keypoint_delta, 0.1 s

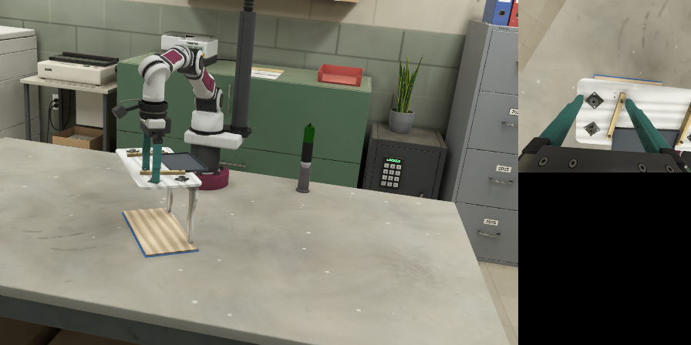R -223 459 1303, -1 100 1, -43 -1 90, 80. Camera 669, 3 32 95, 100 -9 0

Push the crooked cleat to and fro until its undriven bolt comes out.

R501505499
